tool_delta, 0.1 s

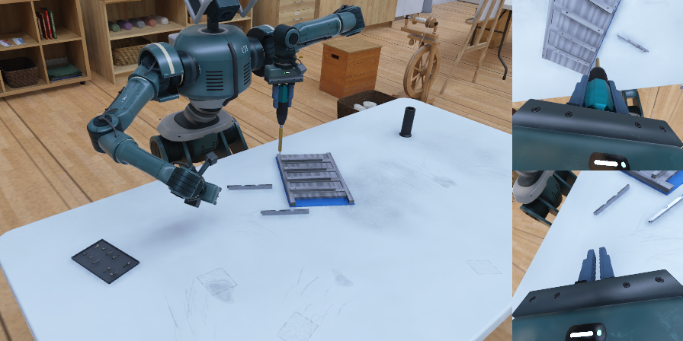R -118 715 1095, 17 64 75, 94 14 -33, 9. L 97 566 1392, 0 100 -1, -95 0 -30, 34. Base. Camera 1575, 1 50 86, 100 -3 0

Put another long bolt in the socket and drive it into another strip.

R463474466496482506501 L470473509500499500467 B500500500
